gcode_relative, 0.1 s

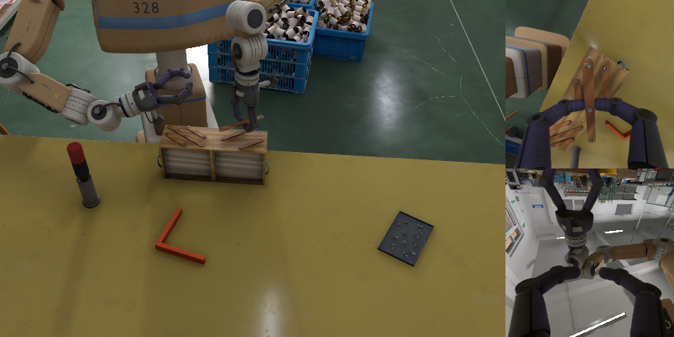R 400 5 1074, 0 95 31, -100 0 0, 25, tips 0 -21 130, 0 20 131. L 440 126 929, 0 -7 -100, 97 23 -2, 8, tips 0 13 129, 0 -12 130. Base. Camera 1437 -134 1781, -69 20 -70, 27 96 1

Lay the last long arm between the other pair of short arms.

T1 G91 G1 X0.0 Y0.0 Z0.0 A0.0 B0.0 C0.0 S25.3
T2 G91 G1 X0.1 Y0.8 Z-3.8 A0.5 B-0.1 C0.5 S0.0
